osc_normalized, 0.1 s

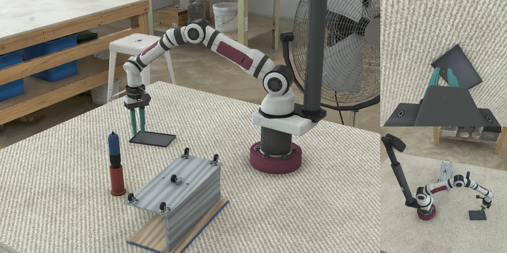R 133 -492 40, 0 1 -100, -90 43 0, 20. Camera 1475 824 887, -71 -57 -41, -61 79 -3

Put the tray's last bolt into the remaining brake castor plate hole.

[-0.002, -0.004, 0.000, -0.002, 0.003, 0.005, 0.50]
